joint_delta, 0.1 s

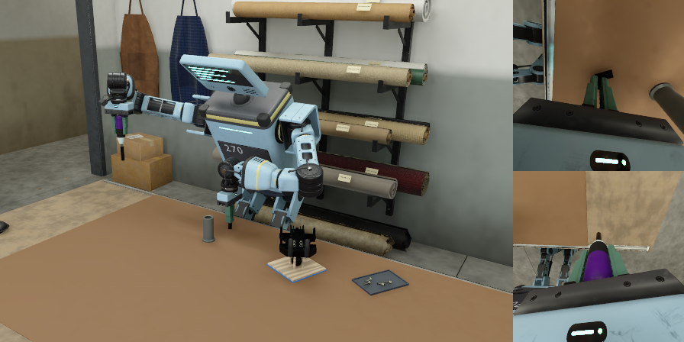R joints 138 70 -78 105 -76 114 -155, 441 -399 311, 2 1 -100, 26 -97 0, 34. L joints 99 38 -83 122 72 -94 -4, 402 136 31, 0 1 -100, 100 7 0, 6. Torso joints 360. Base. Camera 1860 1189 822, -80 -51 -31, -54 84 2

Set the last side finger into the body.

R501500501500500501500466 L524496519506533479487494 B500500500
